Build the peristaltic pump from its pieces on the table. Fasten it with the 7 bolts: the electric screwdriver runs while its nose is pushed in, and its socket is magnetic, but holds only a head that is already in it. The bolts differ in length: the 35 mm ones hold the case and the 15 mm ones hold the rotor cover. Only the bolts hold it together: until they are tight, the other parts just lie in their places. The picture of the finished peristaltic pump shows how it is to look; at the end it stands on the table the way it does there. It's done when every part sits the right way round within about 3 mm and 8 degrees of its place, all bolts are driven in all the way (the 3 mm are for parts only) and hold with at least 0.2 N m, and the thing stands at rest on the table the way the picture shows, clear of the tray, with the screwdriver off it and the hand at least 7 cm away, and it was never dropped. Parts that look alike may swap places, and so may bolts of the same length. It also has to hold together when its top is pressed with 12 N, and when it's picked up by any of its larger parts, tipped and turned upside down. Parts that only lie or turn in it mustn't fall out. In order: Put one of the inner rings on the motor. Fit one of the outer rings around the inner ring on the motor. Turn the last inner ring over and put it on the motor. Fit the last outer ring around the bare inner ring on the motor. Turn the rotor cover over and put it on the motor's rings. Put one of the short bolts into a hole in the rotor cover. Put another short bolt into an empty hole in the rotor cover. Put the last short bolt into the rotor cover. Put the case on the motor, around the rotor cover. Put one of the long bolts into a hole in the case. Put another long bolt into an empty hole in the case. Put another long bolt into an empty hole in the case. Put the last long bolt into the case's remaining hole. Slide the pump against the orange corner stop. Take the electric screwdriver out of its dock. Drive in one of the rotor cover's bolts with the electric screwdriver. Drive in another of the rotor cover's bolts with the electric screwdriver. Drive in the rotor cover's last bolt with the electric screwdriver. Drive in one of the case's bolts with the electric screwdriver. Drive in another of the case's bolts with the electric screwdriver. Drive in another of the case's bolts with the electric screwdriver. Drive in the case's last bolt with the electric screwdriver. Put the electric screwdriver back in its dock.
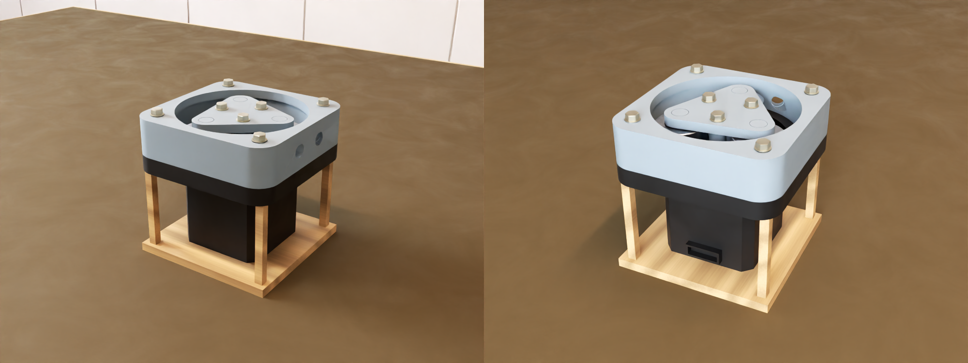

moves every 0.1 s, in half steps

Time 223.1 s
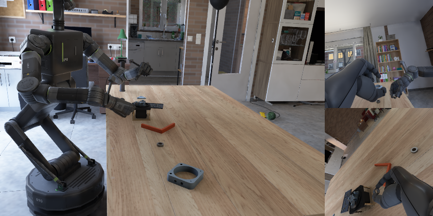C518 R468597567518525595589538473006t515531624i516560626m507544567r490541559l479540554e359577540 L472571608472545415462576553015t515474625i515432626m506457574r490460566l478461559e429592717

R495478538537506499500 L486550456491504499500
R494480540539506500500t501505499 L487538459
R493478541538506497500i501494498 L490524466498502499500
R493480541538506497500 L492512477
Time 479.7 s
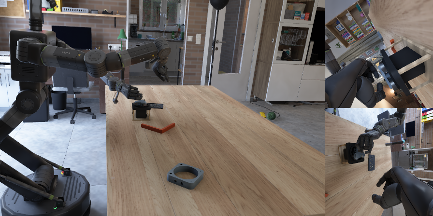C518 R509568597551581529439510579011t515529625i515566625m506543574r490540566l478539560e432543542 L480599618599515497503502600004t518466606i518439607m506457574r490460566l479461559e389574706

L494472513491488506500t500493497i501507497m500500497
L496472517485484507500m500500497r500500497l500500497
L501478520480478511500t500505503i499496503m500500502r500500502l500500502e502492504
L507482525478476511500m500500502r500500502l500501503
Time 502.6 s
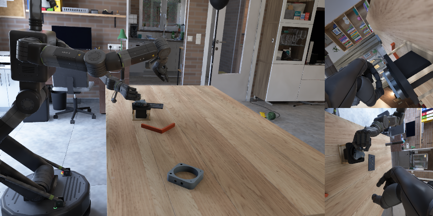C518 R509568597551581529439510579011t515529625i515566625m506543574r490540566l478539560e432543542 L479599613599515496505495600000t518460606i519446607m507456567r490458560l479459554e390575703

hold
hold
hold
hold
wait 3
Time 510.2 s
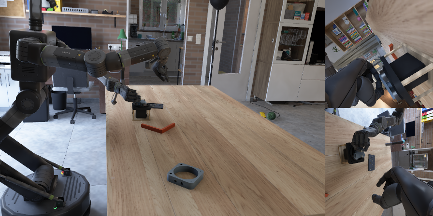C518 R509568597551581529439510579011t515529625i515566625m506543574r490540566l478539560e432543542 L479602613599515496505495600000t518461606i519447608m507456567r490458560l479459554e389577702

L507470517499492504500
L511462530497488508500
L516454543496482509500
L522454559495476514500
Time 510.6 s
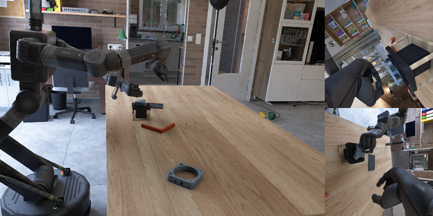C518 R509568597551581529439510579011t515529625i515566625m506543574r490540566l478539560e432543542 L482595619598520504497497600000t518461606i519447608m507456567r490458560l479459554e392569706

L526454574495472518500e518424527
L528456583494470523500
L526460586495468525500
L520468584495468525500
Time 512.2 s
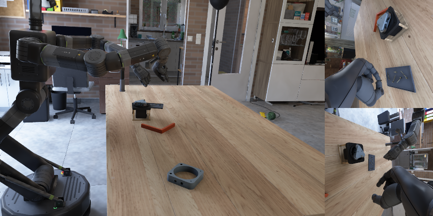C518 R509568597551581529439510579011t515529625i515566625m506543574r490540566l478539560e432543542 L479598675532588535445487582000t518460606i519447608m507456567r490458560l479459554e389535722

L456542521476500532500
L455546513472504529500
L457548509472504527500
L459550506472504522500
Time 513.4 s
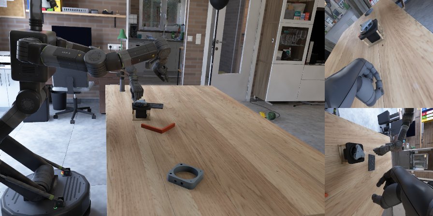C518 R509568597551581529439510579011t515529625i515566625m506543574r490540566l478539560e432543542 L462627677499600500453500588000t518460606i519447608m507456567r490458560l479459554e383556724

hold
hold
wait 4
L498498499
L497500498
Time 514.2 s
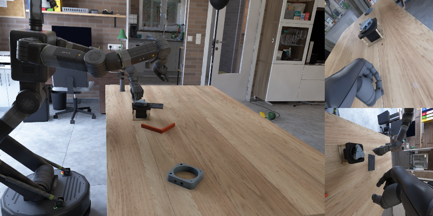C518 R509568597551581529439510579011t515529625i515566625m506543574r490540566l478539560e432543542 L462627678499600500453500588000t518460606i519447608m507456567r490458560l479459554e383556724

L498504496
L499508497
L499508497
L499508497
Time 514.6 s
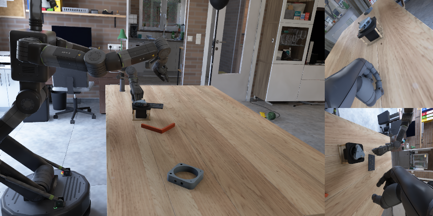C518 R509568597551581529439510579011t515529625i515566625m506543574r490540566l478539560e432543542 L462629677499600500453500588000t518460606i519447608m507456567r490458560l479459554e383557723

L499506497
L498504499
L498502499
L497502501
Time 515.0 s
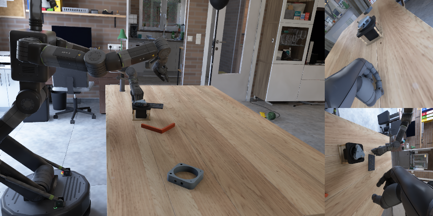C518 R509567597551581529439510579011t515529625i515566625m506543574r490540566l478539560e432543542 L462631677499600500453500588000t518460606i519447608m507456567r490458560l479459554e384558722

hold
L499502502
L498502499
L498502499
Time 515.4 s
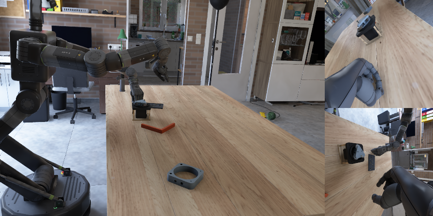C518 R509568597551581529439510579011t515529625i515566625m506543574r490540566l478539560e432543542 L462632677499600500453500588000t518460606i519447608m507456567r490458560l479459554e384559722

L497502501
L497502501
L497502501
L498502499
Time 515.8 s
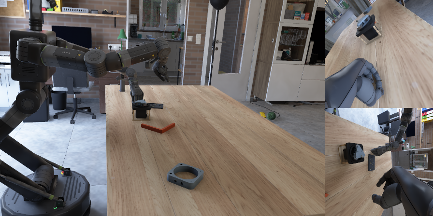C518 R509567597551581529439510579011t515529625i515566625m506543574r490540566l478539560e432543542 L462632677499600500453500588000t518460606i519447607m507456567r490458560l479459554e384559722

hold
L497498501
hold
hold
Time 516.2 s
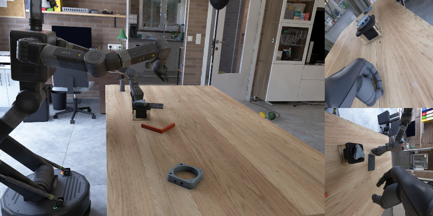C518 R509568597551581529439510579011t515529625i515566625m506543574r490540566l478539560e432543542 L462632677499600500453500588000t518460606i519447607m507456567r490458560l479459554e384559722

hold
hold
hold
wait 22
Lt501498500
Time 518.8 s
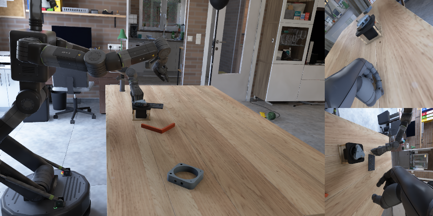C518 R509568597551581529439510579011t515529625i515566625m506543574r490540566l478539560e432543542 L462632677499600500453500588000t518460606i519447607m507456567r490458560l479459554e384559722

hold
hold
hold
Lt500498499
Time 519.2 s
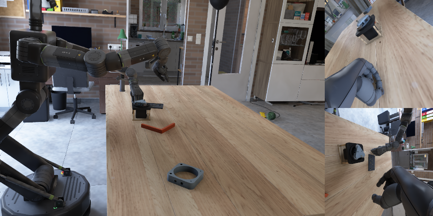C518 R509567597551581529439510579011t515529625i515566625m506543574r490540566l478539560e432543542 L462632677499600500453500588000t518460606i519447608m507456567r490458560l479459554e384559722

hold
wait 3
Lt500499499i500502499
Li500501500
Lt500501500i500499500
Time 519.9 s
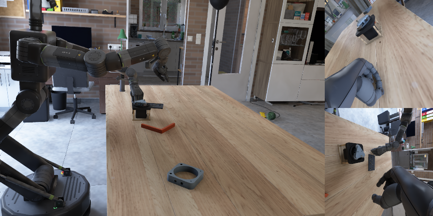C518 R509568597551581529439510579011t515529625i515566625m506543574r490540566l478539560e432543542 L462632677499600500453500588000t518460606i519447608m507456567r490458560l479459554e384559722

hold
Lt500502500i500498500
Lt500503500i499497500
Lt500505500i499494500m500500501r500500501
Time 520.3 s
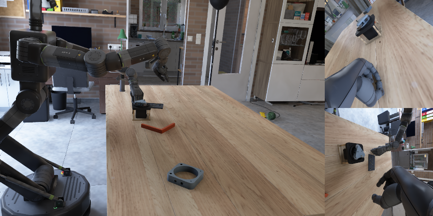C518 R509568597551581529439510579011t515529625i515566625m506543574r490540566l478539560e432543542 L462632677499600500453500588000t518462606i519445608m507456568r490458560l479459554e383559722

Lm500500502r500501503l500501502
Lm500500505r500502503l500501504
Lr500502503
Lm500501503r500500502l501501502
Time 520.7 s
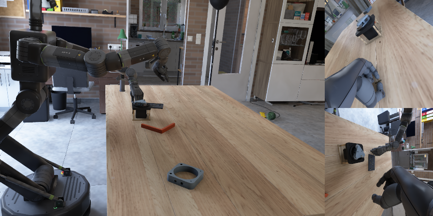C518 R509567597551581529439510579011t515529625i515566625m506543574r490540566l478539560e432543542 L462632677499600500453500588003t518466606i518440608m507457571r490460563l478461557e383559722

Lm499500502r500500502l500500501
Ll500500501
L498496499m500499501r500500502l500500501
hold
L500492500
L500488500
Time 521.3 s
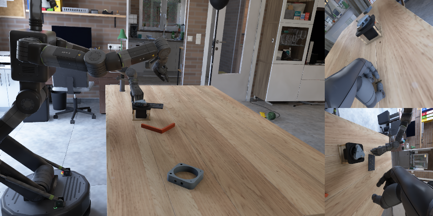C518 R509568597551581529439510579011t515529625i515566625m506543574r490540566l478539560e432543542 L462632677499600500453500588003t518466606i518439608m506456574r490460566l479461559e384559722

L503482502498498499500
L504480505498496499500
L507480507500494500500
L508482506500494500500
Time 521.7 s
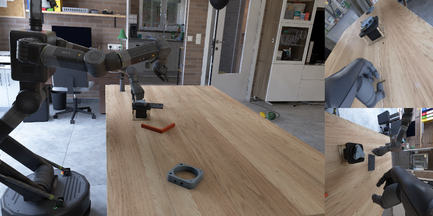C518 R509568597551581529439510579011t515529625i515566625m506543574r490540566l478539560e432543542 L463629678500600499451501587003t518466606i518439608m507456574r490460566l479461559e383558723

L505486503500494500500
L503490502
L502494501500498500500
L500496500
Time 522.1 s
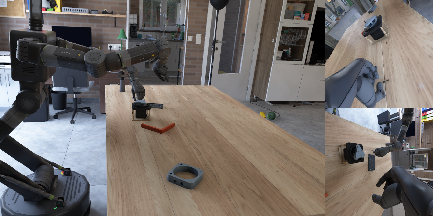C518 R509568597551581529439510579011t515529625i515566625m506543574r490540566l478539560e432543542 L465627679500600499448501586003t518466606i518439608m507456574r490460566l479461559e384557723

hold
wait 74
L496500499
L494502498
L492506497
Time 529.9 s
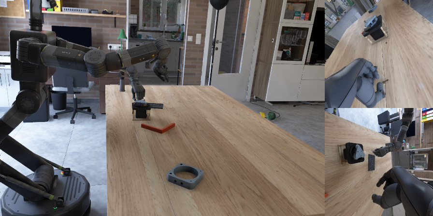C518 R509568597551581529439510579011t515529625i515566625m506543574r490540566l478539560e432543542 L465627679499600499448501585003t518466606i518439608m507456574r490460566l479461559e383557723

L491506496
L491506496502498501500
L492506497
L494506498
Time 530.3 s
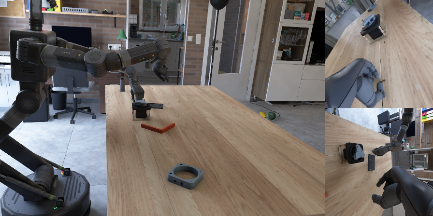C518 R509567597551581529439510579011t515529625i515566625m506543574r490540566l478539560e432543542 L463629678499600500447500585003t518466606i518439608m507456574r490460566l479461559e383557724

L496508499
L498508499
L499508497
L498506499
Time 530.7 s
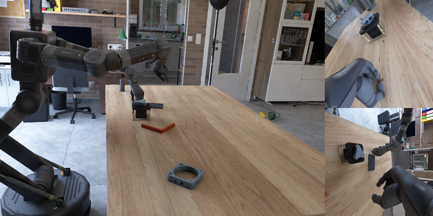C518 R509568597551581529439510579011t515529625i515566625m506543574r490540566l478539560e432543542 L463631678499600500447500585003t518466606i518439608m507456574r490460566l479461559e383559723

L497504501
L497502501
L498502499
L498502499
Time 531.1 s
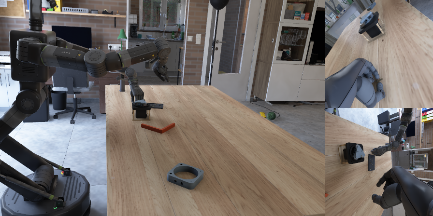C518 R509567597551581529439510579011t515529625i515566625m506543574r490540566l478539560e432543542 L463632678499600500447500585003t518466606i518439608m507456574r490460566l479461559e383559723

L498502499
hold
L497502501
hold
L498498499
Li500499501
hold
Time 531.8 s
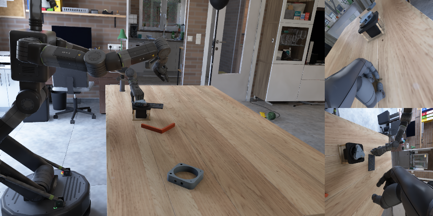C518 R509568597551581529439510579011t515529625i515566625m506543574r490540566l478539560e432543542 L463633678499600500447500585003t518466606i518440607m507456574r490460566l479461559e383560723

L497498501
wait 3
Lt500499500i500501501
Lt500499499i500502499r500500499
Lt500496498i500504498m500500498r500500497l500500498
Lt500495498i501505498m500500497l501500497
Lt500497499i500502499m500500497r500500497
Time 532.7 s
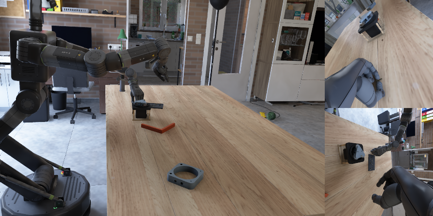C518 R509568597551581529439510579011t515529625i515566625m506543574r490540566l478539560e432543542 L463633678499600500447500585000t518463605i519443606m507456572r491460564l479461558e383560723

L498498499t500498500i500502500m500500497r500500497l501499497
Lt500498500i500502500m500500497
Lm500500497r500500497l500500498
L498500499t500497499i500502499m500500497r500500497l500500498
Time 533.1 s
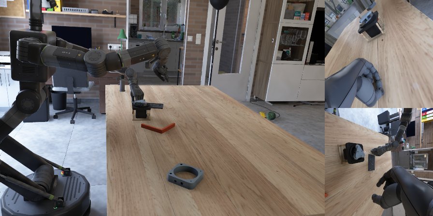C518 R509567597551581529439510579011t515529625i515566625m506543574r490540566l478539560e432543542 L463633678499600500447500585000t518461605i519445606m507456568r491460561l479460555e383560723

Li500502499m500500497l500500498
L497502501t500498500i500502500m500500497r499499498l500499498
Lt500499500i500501500
Lm500499499r499499499l500499499
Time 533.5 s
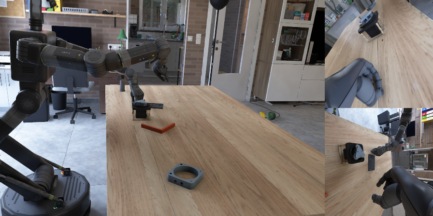C518 R509567597551581529439510579011t515529625i515566625m506543574r490540566l478539560e432543542 L463633678499600499447500585000t518460605i519445606m507456565r490459558l479460552e383560723

L497500501r500498500l500499500
Li500502500m500500501
Ll500500501
hold
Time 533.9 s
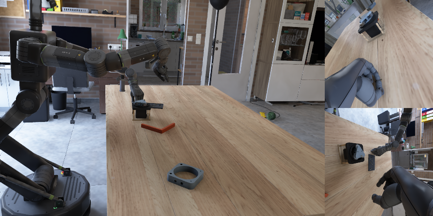C518 R509568597551581529439510579011t515529625i515566625m506543574r490540566l478539560e432543542 L463633678499600499447500585000t518460605i519445606m507456565r490458558l478459552e383560723

Lt500498500
hold
hold
hold
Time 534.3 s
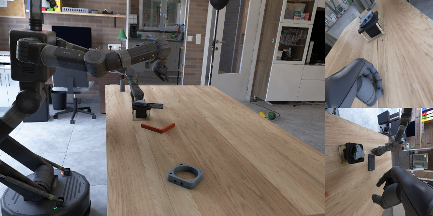C518 R509567597551581529439510579011t515529625i515566625m506543574r490540566l478539560e432543542 L463633678499600499447500585000t518460605i519446606m507456565r490458558l478459553e383560723

Lm500500501
Lt500497499
hold
Le471598472
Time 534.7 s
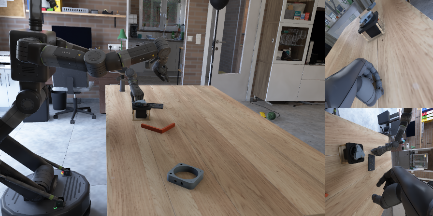C518 R509567597551581529439510579011t515529625i515566625m506543574r490540566l478539560e432543542 L463633678499600499447500585000t518460605i519446606m507456566r490458558l478459553e383560723

Lt500498499
Lt500498499i500503499
Lt500497499i501504499m500500499
Lt500498499i500503499
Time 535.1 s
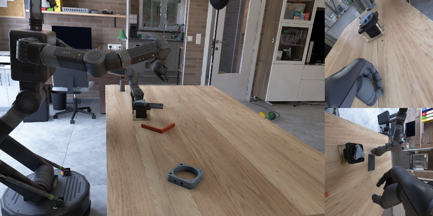C518 R509567597551581529439510579011t515529625i515566625m506543574r490540566l478539560e432543542 L463633678499600499447500585000t518459605i519445607m507456566r490458558l478459553e379572719

hold
hold
Lm500500501
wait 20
Lm500500499
L498496503t500499500
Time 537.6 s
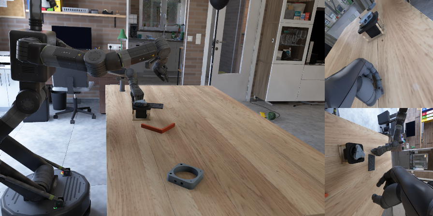C518 R509567597551581529439510579011t515529625i515566625m506543574r490540566l478539560e432543542 L463633678499600499447500585000t518459605i519445607m507456566r490458558l478459553e379572719

L496488502501500498500
L498476499i500502499
L501462488503502492500m500500501r500500501
L500452478504504488500t500499500r500501501
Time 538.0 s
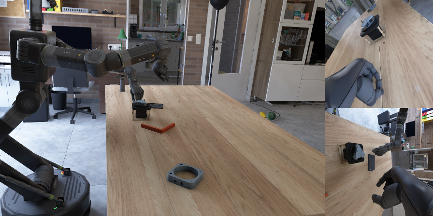C518 R509567597551581529439510579011t515529625i515566625m506543574r490540566l478539560e432543542 L463629677501600501448500585000t518459605i519445607m507456565r490458558l478459553e378570721

L500446468505508482500m500500502l501501501
L502440462507510476500
L504438452509512470500r500500501
L504442445510512468500l500500501
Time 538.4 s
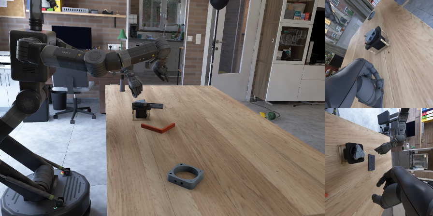C518 R509567597551581529439510579011t515529625i515566625m506543574r490540566l478539560e432543542 L464615668521598505455505589000t518460606i519445607m507456567r490459560l479460554e377568724

L505446440509514465500
L506448439511514464500i500502499e507492500
L506452439511514464500
L506456439511514464500
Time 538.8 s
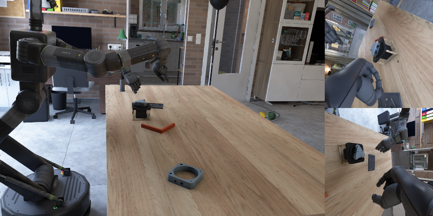C518 R509568597551581529439510579011t515529625i515566625m506543574r490540566l478539560e432543542 L466606657543590509464508593000t518460606i519445607m507456567r490458560l479460555e378566724

L505462440511514464500
L505466443511514464500m500500501
L507470441511514464500
L507474441511514464500
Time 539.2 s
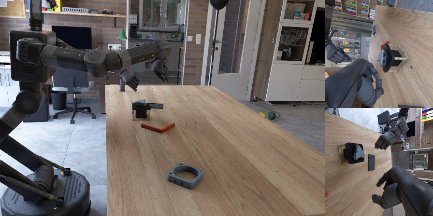C518 R509567597551581529439510579011t515529625i515566625m506543574r490540566l478539560e432543542 L469598644568573509478509597000t518460606i519446607m507456568r490458560l479460555e380569721

L505480440511514464500
L505482440511514464500
L507486441511514464500
L509490445511514464500
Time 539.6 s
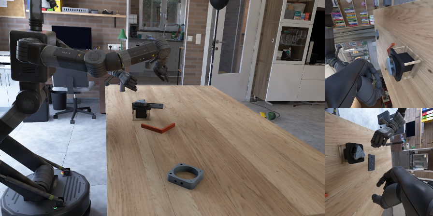C518 R509568597551581529439510579011t515529625i515566625m506543574r490540566l478539560e432543542 L471594631585552506490506599000t518460606i519446607m507456568r490458560l479460555e382575714

L508494447512514462500
L508496447511512464500
L508504447511512466500
L510508451510512468500
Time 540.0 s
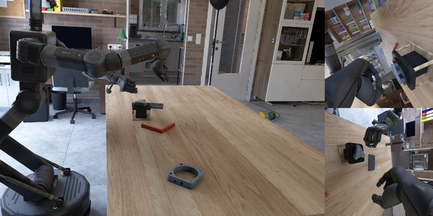C518 R509568597551581529439510579011t515529625i515566625m506543574r490540566l478539560e432543542 L473593621595532501498501600000t518460606i519446607m507456568r490458560l479460555e382583707

L511516459509510472500
L514520469506508477500
L515520481503506485500
L515520489501504491500
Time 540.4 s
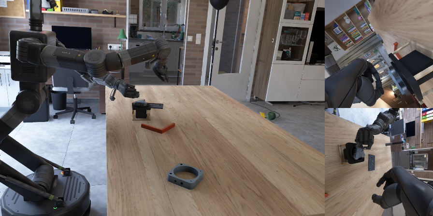C518 R509568597551581529439510579011t515529625i515566625m506543574r490540566l478539560e432543542 L477597613599515496504496600000t518460606i519446607m507456568r490458560l479460555e381589700

L512516496
L507512500
hold
hold
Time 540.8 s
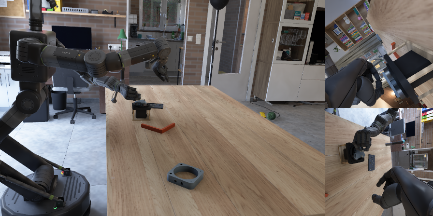C518 R509568597551581529439510579011t515529625i515566625m506543574r490540566l478539560e432543542 L479599613599514496505496600000t518460606i519446607m507456568r490458560l479460555e381590698

L497498501
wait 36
L497500501
L497504501
L497508501
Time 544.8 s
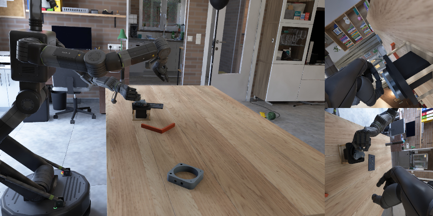C518 R509568597551581529439510579011t515529625i515566625m506543574r490540566l478539560e432543542 L479600613599515496505496600000t518460606i519446607m507456568r490458560l479460555e381590697

L497512501
L497510501
L496506502
hold
